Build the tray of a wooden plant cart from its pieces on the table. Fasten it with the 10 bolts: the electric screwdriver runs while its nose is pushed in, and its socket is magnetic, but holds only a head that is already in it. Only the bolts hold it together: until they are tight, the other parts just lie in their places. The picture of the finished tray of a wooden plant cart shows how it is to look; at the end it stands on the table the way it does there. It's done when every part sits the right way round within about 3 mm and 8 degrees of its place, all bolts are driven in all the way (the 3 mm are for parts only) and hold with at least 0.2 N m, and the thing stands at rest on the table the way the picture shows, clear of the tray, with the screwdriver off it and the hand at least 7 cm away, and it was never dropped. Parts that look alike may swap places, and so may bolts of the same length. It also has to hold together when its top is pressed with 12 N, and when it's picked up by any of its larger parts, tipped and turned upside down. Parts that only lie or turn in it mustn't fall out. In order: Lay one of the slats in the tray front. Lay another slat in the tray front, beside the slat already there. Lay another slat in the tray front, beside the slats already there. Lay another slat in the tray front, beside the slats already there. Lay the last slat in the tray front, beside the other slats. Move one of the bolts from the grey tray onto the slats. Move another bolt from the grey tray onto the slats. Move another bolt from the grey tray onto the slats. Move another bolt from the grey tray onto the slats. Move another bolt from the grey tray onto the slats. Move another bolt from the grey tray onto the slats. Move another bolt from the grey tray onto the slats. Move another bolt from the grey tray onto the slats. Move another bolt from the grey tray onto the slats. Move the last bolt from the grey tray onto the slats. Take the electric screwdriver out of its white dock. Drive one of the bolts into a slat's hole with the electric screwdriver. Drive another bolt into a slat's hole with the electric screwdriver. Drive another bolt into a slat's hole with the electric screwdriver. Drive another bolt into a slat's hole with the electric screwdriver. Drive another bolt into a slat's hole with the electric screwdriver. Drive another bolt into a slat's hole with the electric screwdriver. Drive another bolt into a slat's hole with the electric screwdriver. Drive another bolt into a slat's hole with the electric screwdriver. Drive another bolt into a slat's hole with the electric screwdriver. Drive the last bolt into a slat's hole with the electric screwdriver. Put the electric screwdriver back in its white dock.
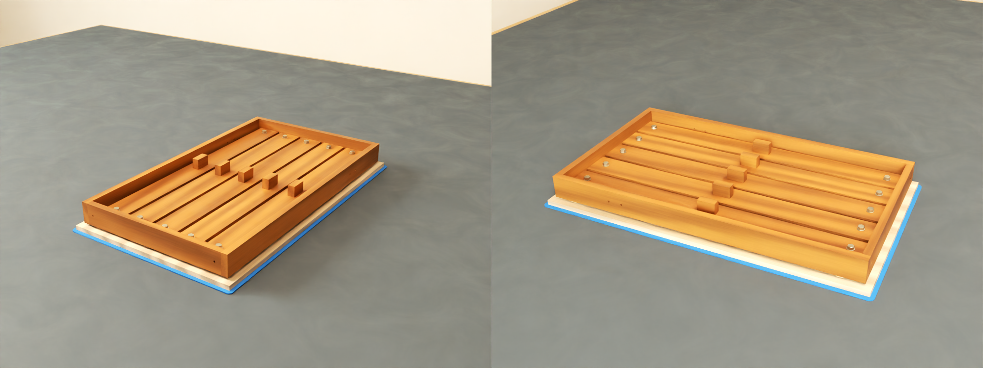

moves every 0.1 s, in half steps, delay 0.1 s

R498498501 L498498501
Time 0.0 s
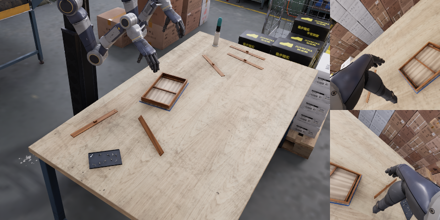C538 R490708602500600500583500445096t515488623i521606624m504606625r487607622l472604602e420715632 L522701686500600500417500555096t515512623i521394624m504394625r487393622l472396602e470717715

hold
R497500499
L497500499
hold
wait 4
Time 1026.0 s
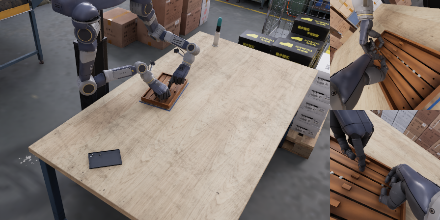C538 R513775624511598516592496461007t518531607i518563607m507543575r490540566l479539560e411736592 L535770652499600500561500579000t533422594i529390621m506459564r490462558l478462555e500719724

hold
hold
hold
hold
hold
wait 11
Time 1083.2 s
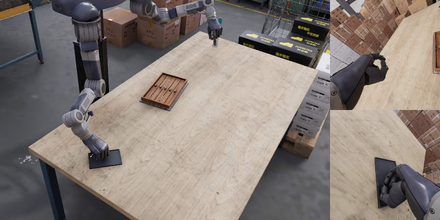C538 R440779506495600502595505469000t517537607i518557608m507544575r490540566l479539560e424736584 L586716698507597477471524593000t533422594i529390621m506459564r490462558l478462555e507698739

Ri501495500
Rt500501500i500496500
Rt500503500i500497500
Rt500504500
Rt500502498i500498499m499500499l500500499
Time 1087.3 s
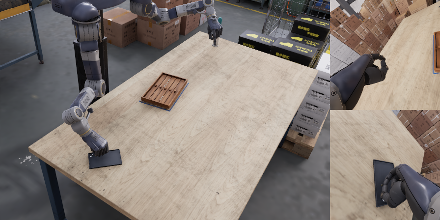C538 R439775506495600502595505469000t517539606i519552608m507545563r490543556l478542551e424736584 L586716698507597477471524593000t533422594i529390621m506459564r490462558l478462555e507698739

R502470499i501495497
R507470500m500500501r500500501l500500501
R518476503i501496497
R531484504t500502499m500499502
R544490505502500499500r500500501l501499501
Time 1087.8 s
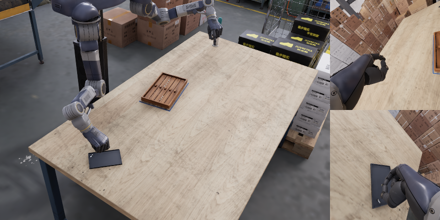C538 R441768506495600502595505469000t517539606i519552608m507545563r490543557l478542552e425735583 L586716698507597477471524593000t533422594i529390621m506459564r490462558l478462555e507698739

R555490508
R569490511501502497500m500500501r500499501
R580492518502502496500
R585490526
R590490533502502496500l500500501
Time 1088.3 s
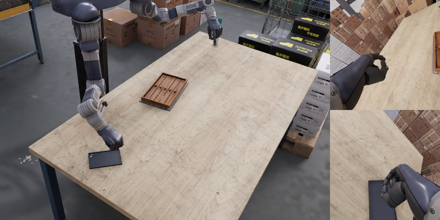C538 R459766509496600503595505468000t517539606i519551608m507544565r490542558l478541552e425736584 L586716698507597477471524593000t533422594i529390621m506459564r490462558l478462555e507698739

R591492539502502496500
R590492545502502496500
R586490550502502496500
R580492556502502496500r500500501
R576494561502502496500m500500501
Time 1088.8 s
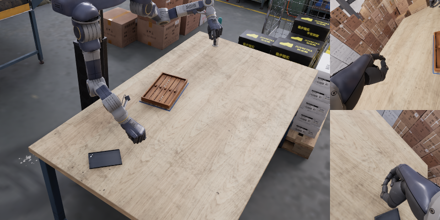C538 R484763521498600506594503467000t517539606i519551608m507544565r490542558l478541553e425736587 L586716698507597477471524593000t533422594i529390621m506459564r490462558l478462555e507698739

R572494566502502496500
R568494573504500495500
R564496578504500495500
R557498582502502496500
R548498588502502496500
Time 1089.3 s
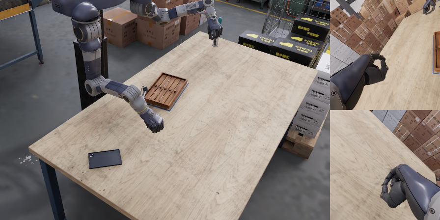C538 R504762540502600508594501466000t517539606i519551608m507544566r490542559l478541553e424736590 L586716698507597477471524593000t533422594i529390621m506459564r490462558l478462555e507698739

R540500593502502496500
R534500595503502498500
R528502596505502497500
R522502598504502495500
R514504600
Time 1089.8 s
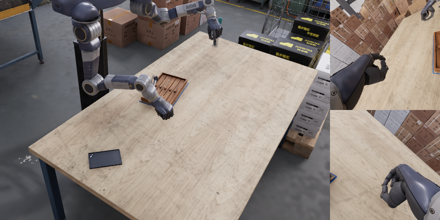C538 R516762566504599511593500464000t517539606i519551608m507544566r490542559l478541553e420737593 L586716698507597477471524593000t533422594i529390621m506459564r490462558l478462555e507698739

R505504601502502496500
R498506601505502497500
R493508601505500497500
R486508601503500498500
R478508599502502496500
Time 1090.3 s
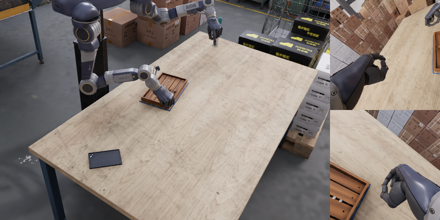C538 R518764594508599514593498463000t517539606i519551608m507544566r490542559l478541553e414736593 L586716698507597477471524593000t533422594i529390621m506459564r490462558l478462555e507698739

R473508593502502496500
R469508586503502498500
R468508577
R470508564502500499500
R474508549502500499500
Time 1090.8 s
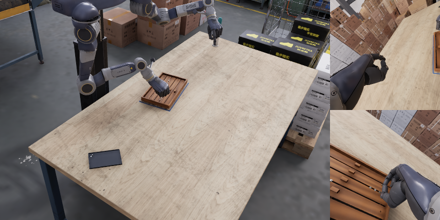C538 R511766619510598515592497461000t517539606i519551608m507544566r490542559l478541553e410736592 L586716698507597477471524593000t533422594i529390621m506459564r490462558l478462555e507698739

R477508538502500499500
R484512527
R491520515
R494526506
R497524502
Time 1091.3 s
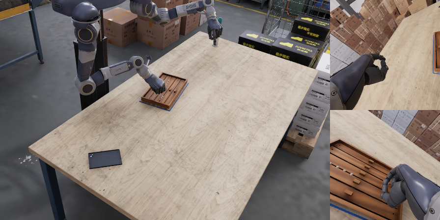C538 R507770628511598516592496461000t517539606i519551608m507544566r490542559l478541553e409736591 L586716698507597477471524593000t533422594i529390621m506459564r490462558l478462555e507698739

R497520499
R499514498
hold
hold
hold
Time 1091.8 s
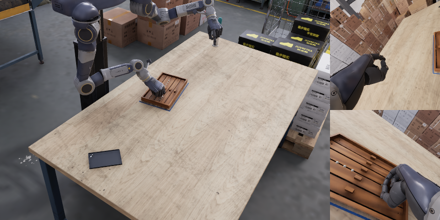C538 R507774629511598516592496461000t517539606i519551608m507544566r490542559l478541553e408736591 L586716698507597477471524593000t533422594i529390621m506459564r490462558l478462555e507698739

hold
hold
R497500499
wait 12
Rt501502499
hold
hold
hold
hold
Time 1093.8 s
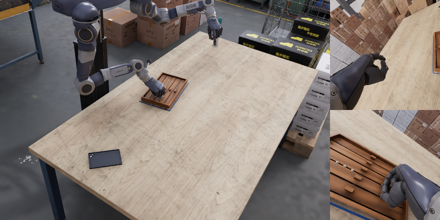C538 R506774628511598516592496461000t518539606i519551608m507544566r490542559l478541553e408736591 L586716698507597477471524593000t533422594i529390621m506459564r490462558l478462555e507698739

hold
hold
hold
hold
hold
hold
hold
hold
hold
hold
hold
hold
hold
hold
R499500498
hold
hold
hold
hold
Rt500502500
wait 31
Rt500501500i500498499
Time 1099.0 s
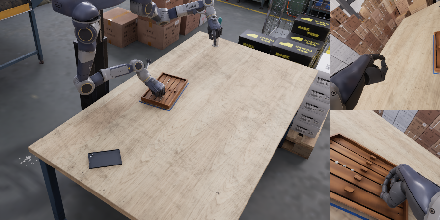C538 R507775628511598516592496461000t518539606i519551608m507544566r490542559l478541553e408736591 L586716698507597477471524593000t533422594i529390621m506459564r490462558l478462555e507698739

Rt500499500i500501500
Rt500498500i500502500
Rt500496500i500503500
Rt500492500i499510500m500500502r500499502l500499502
Rt499489500i498514500m500499505r500499504l501499504
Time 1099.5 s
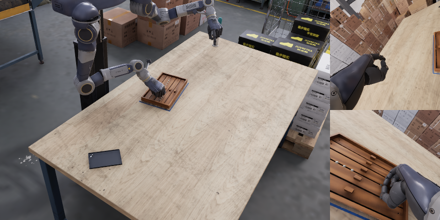C538 R507775628511598516592496461000t518536607i519554608m507544566r490542559l478541554e408736591 L586716698507597477471524593000t533422594i529390621m506459564r490462558l478462555e507698739

Ri498512500m500500506r500499505
Rm499500505r500500504l501499504
Rr500500503
Rm500500502
hold
hold
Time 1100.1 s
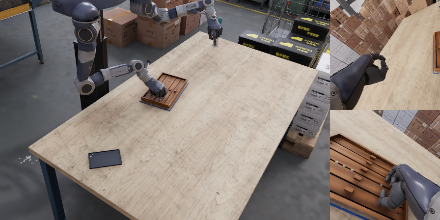C538 R507775628511598516592496461014t517526607i517567608m506544574r490540566l479539559e408736591 L586716698507597477471524593000t533422594i529390621m506459564r490462558l478462555e507698739

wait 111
R498498501
R498490501
R497480499
R499470498
R499464498
R497458499
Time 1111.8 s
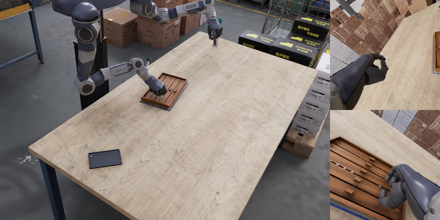C538 R507771628511598516592496461014t517526607i517567608m507544574r490540566l479539559e409736591 L586716698507597477471524593000t533422594i529390621m506459564r490462558l478462555e507698739

R497458499
R497468499
R498480501
R498490501
R497496499
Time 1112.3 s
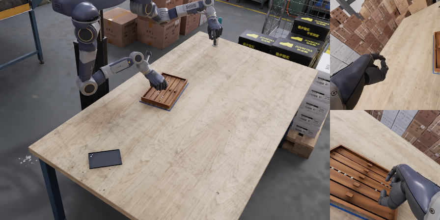C538 R507762628511598516592496461014t517526607i517567608m507544574r490540566l479539559e412736591 L586716698507597477471524593000t533422594i529390621m506459564r490462558l478462555e507698739

hold
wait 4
Rt501502500i500502502
Rt506511501i501512509m500499498
Rt512531498i505527514m499498495r500499498l500500499
Rt513540492i509536511m499497492r500498496l499499497
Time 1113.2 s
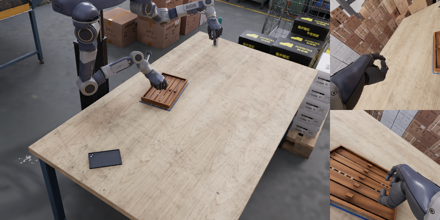C538 R507761628511598516592496461012t520532607i517575614m507543573r490540566l479539559e412736591 L586716698507597477471524593000t533422594i529390621m506459564r490462558l478462555e507698739

Rt510536490m499498493r500498494l499499496
Rt505523490i506513500
Rt503512494i504505499m500499497r500499497l500499498
Rt501506497i503504499
Rt500504496l500500499
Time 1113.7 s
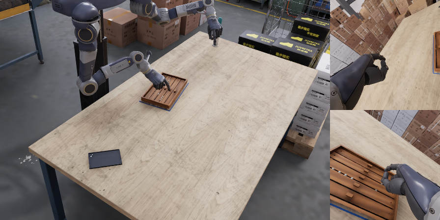C538 R507761628511598516592496461000t533575597i528608622m506541565r490538559l478537555e412736591 L586716698507597477471524593000t533422594i529390621m506459564r490462558l478462555e507698739

Rt500503498
hold
hold
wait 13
R498496497
R498488485500502500500
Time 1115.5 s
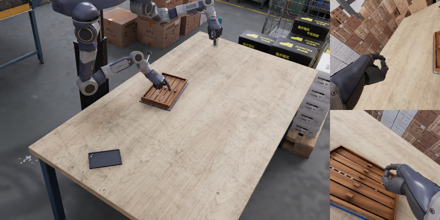C538 R507761628511598516592496461000t533578594i529610621m506540564r490538559l478538554e412736591 L586716698507597477471524593000t533422594i529390621m506459564r490462558l478462555e507698739

R498476471
R497460454
R496450441498502501500
R493446429497502502500
R490444424497502502500
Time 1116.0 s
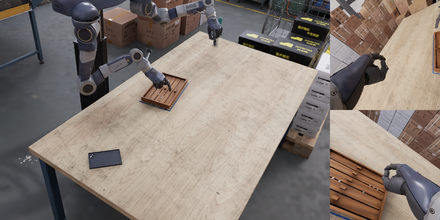C538 R506752617510598515591497460000t533578594i529610621m506540564r490538559l478538554e411736592 L586716698507597477471524593000t533422594i529390621m506459564r490462558l478462555e507698739

R485444420
R483446416498504501500
R477452415497504502500
R473456416497502502500
R470458415497502502500
